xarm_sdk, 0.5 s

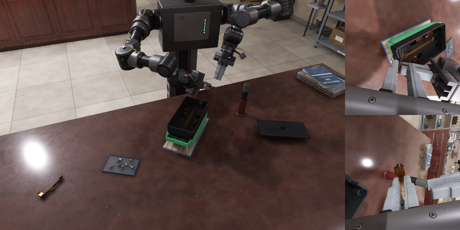R 536 -14 197, -32 81 -50, -34 39 85, 7. L 537 33 243, 35 -39 -85, 31 -80 50, 17. Base. Camera 1580 -403 922, -75 15 -64, 19 98 0
right.set_servo_cartesian([535.8, -14.3, 196.9, 120.1, 8.9, -153.3])
right.set_gripper_position(57)
left.set_servo_cartesian([537.4, 32.5, 243.1, 149.3, -9.2, 26.7])
left.set_gripper_position(130)
base.move(0.0, 0.0, 0.0)

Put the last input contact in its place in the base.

right.set_servo_cartesian([546.3, -21.1, 194.6, 127.6, 17.0, -145.4])
right.set_gripper_position(0)
left.set_servo_cartesian([531.8, 44.7, 246.7, 150.1, -9.0, 26.6])
left.set_gripper_position(385)
